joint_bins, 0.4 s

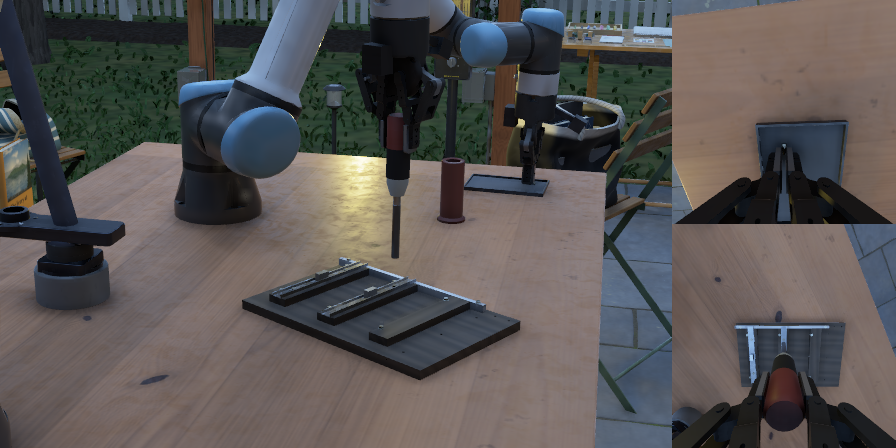R joints 41 18 85 104 90 -19, 436 89 1001, 1 2 -100, 87 -50 0, 31. L joints -44 28 106 132 91 131, 567 724 790, -3 0 -100, -10 -99 0, 4. Camera 687 -1263 1324, -23 92 -31, 97 24 0

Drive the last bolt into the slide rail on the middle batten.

128 128 128 128 128 128 30 131 133 121 129 125 137 21
